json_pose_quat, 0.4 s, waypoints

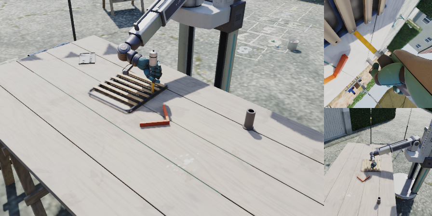R 633 307 130, 42 90 -14, -89 38 -27, 0, tips 36 66 101, 19 31 73, 5 29 74, -9 26 69, -21 27 70. Base. Camera 1573 1208 853, -61 -56 -56, -69 73 1
{"arm": {"position": [0.633, 0.307, 0.130], "rotation": [0.596, -0.488, 0.577, 0.272], "gripper": 0.000, "thumb": [0.036, 0.066, 0.101], "index": [0.019, 0.031, 0.073], "middle": [0.005, 0.029, 0.074], "ring": [-0.009, 0.026, 0.069], "little": [-0.021, 0.027, 0.070]}, "base": [0.000, 0.000, 0.000]}

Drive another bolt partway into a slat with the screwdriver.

{"arm": {"position": [0.635, 0.305, 0.129], "rotation": [0.598, -0.484, 0.576, 0.274], "thumb": [0.033, 0.069, 0.100], "index": [0.019, 0.031, 0.064], "middle": [0.005, 0.029, 0.073], "ring": [-0.008, 0.029, 0.051], "little": [-0.017, 0.029, 0.047]}, "base": [0.000, 0.001, 0.000]}
